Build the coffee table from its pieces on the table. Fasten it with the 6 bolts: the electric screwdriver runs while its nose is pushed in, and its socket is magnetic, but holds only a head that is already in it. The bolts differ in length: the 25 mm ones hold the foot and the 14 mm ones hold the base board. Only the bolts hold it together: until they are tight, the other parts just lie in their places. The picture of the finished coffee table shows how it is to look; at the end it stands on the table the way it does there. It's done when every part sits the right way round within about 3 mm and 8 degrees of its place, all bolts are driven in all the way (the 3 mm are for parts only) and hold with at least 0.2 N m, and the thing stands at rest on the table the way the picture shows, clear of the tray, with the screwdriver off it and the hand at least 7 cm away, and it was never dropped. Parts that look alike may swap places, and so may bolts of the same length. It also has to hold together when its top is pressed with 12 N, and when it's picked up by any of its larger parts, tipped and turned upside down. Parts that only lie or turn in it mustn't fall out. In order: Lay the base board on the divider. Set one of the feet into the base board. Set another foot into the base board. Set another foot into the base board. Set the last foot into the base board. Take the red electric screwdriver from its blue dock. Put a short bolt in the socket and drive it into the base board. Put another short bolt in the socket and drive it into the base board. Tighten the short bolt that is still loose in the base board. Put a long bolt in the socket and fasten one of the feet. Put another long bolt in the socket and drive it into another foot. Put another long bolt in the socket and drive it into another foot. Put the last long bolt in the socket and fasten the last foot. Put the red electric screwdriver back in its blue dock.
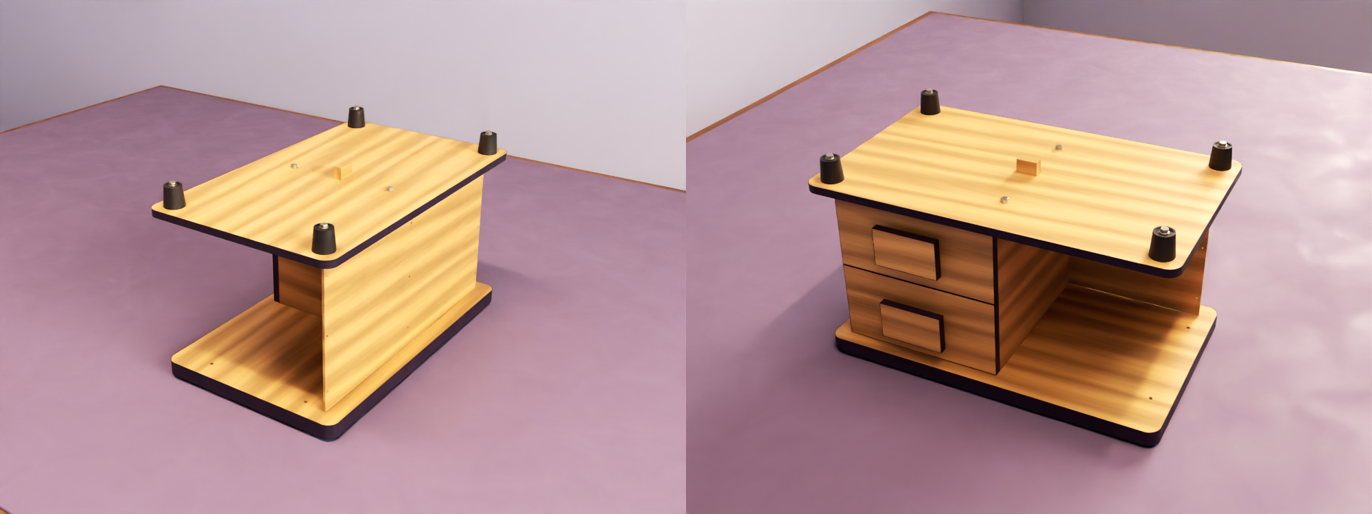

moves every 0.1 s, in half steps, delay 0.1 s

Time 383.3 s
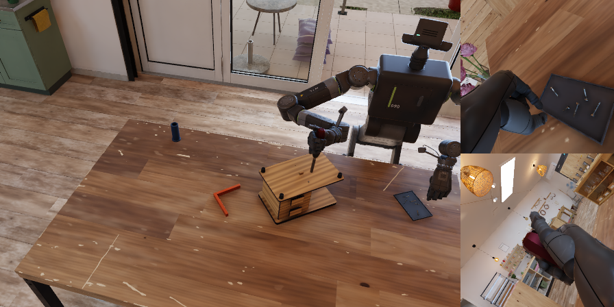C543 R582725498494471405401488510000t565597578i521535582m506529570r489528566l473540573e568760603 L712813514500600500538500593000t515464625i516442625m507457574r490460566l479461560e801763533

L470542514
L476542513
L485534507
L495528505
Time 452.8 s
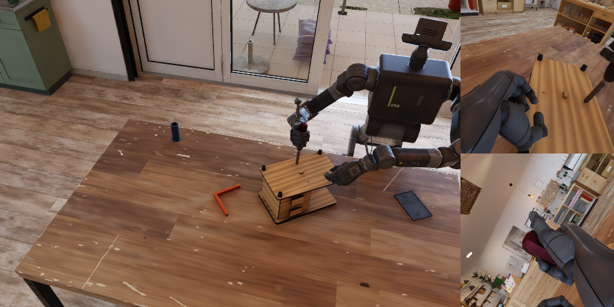C543 R580740527556471423418490444000t566596578i521534582m506528568r489527564l473539573e603796639 L600776515447567552571501571006t517468606i518438608m506456574r490459565l479461559e721749514

hold
hold
hold
hold
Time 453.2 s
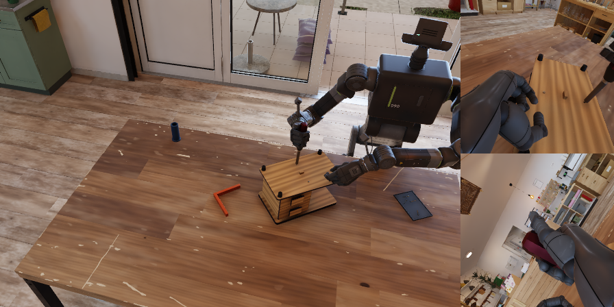C543 R580740527556470423418490444000t566596578i521534582m506528568r489527564l473539573e605798637 L600776515447567552571501571006t517468606i518438608m506456574r490459565l479461559e721749514

hold
hold
hold
hold
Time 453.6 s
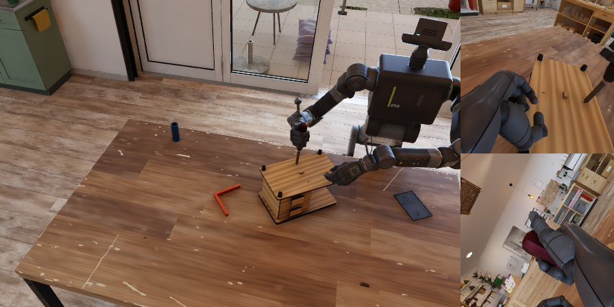C543 R580740527556470423418490444000t566596578i521534582m506528568r489527564l473539573e605798637 L600776515447567552571501571006t517468606i518438608m506456574r490459565l479461559e721749514

hold
hold
hold
hold
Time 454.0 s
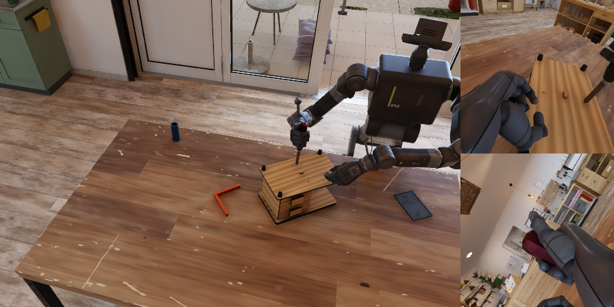C543 R580740527556470423418490444000t566596578i521534582m506528568r489527564l473539573e605798637 L600776515447567552571501571006t517468606i518438608m506456574r490459565l479461559e721749514

hold
hold
hold
hold
